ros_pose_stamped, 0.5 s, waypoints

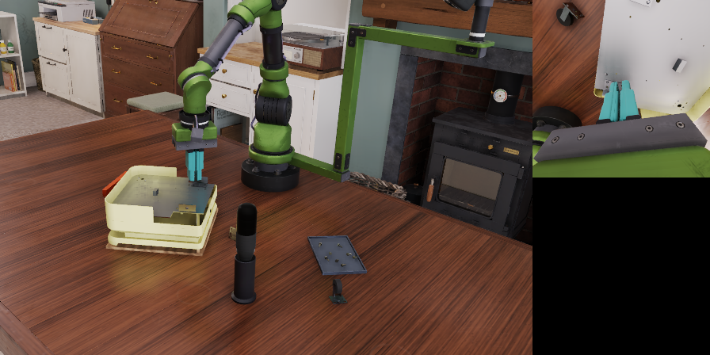R 317 29 881, -2 -4 -100, 89 -46 0, 6. Camera 1057 870 1362, -70 -59 -40, -66 75 5
pose: {position: {x: 0.3173, y: 0.0293, z: 0.8812}, orientation: {x: 0.855, y: 0.518, z: -0.018, w: 0.010}}
gripper: {position: 0.0061}

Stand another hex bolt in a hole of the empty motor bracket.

pose: {position: {x: 0.3174, y: 0.0300, z: 0.8715}, orientation: {x: 0.855, y: 0.518, z: -0.018, w: 0.010}}
gripper: {position: 0.0000}
